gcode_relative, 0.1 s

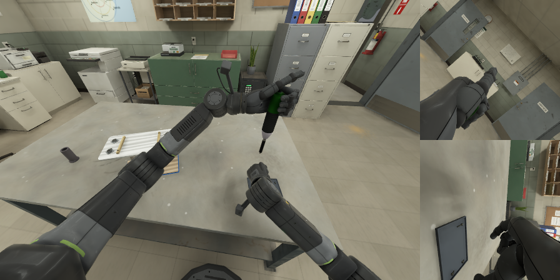R 468 -167 864, 36 -63 -69, 86 51 -2, 47, tips 15 5 124, 15 89 124, 6 43 74, -10 40 66, -21 39 59. L 445 -171 1217, -66 -75 4, -75 65 -12, 0, tips 65 -95 80, 21 -40 75, 5 -39 76, -11 -35 75, -29 -44 76. Base. Head 7 38. Camera 105 9 1376, 75 10 -65, 13 -99 -1

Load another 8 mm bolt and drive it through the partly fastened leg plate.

T1 G91 G1 X2.3 Y2.0 Z-5.0 A5.4 B5.0 C0.9 S46.7
T2 G91 G1 X0.1 Y23.9 Z-0.1 A0.1 B-0.1 C2.0 S0.5
